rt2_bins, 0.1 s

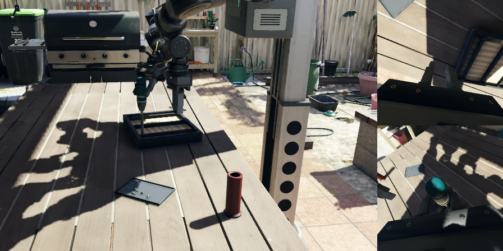R 490 154 206, 39 67 -63, 87 -50 1, 36. L 368 281 181, 0 0 -100, 25 -97 0, 28. Base. Camera 453 1439 543, -10 -93 -34, -99 10 2

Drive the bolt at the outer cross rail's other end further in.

0 128 128 128 128 128 128 254 128 128 128 128 128 128 189 128 128 128
